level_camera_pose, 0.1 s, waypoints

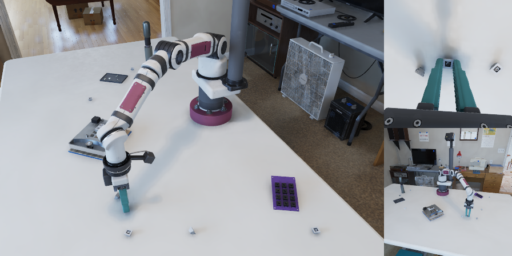R -189 702 605, 0 100 0, 25 0 -97, 16. Camera 721, 0 59 81, 100 0 0
R453675401500600500525500403016

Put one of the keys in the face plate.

R452670403500600500525500403010
